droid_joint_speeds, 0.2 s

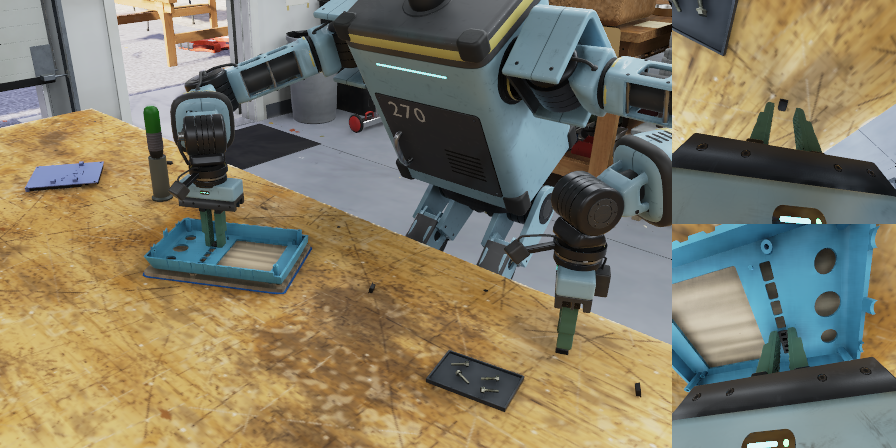R joints 100 33 -76 94 73 -93 -153, 538 -163 27, 0 0 -100, 51 -86 0, 12. L joints 70 92 -56 121 -98 75 -32, 362 461 32, 0 0 -100, -89 -45 0, 28. Torso joints 354. Base. Camera 1158 793 597, -63 -64 -44, -71 71 -1

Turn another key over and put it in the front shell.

[0.00, 0.00, 0.00, 0.00, 0.00, 0.00, 0.00, 1.00, -0.01, -0.01, -0.01, -0.01, -0.01, -0.02, 0.00, 0.79, 0.000, 0.000, 0.000, 0.00]
